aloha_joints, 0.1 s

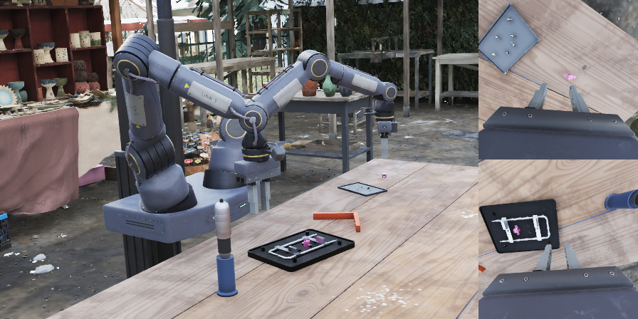R joints 20 25 31 107 -38 60 45, 433 -214 144, 2 0 -100, -25 -97 0, 26. L joints 38 41 -29 57 9 69 -37, 383 668 100, 0 -1 -100, -39 92 -1, 45. Torso joints 457. Base. Camera 1277 -1429 583, -58 79 -21, 81 58 -6
[0.669, 0.721, -0.499, 0.986, 0.150, 1.202, -0.644, 0.41, 0.351, 0.430, 0.537, 1.870, -0.664, 1.046, 0.788, 0.23, 0.457, 0.000, 0.000, 0.000]

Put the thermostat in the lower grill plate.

[0.747, 0.770, -0.455, 0.869, 0.145, 1.248, -0.820, 0.41, 0.351, 0.431, 0.537, 1.870, -0.663, 1.045, 0.788, 0.23, 0.457, 0.000, 0.000, 0.000]
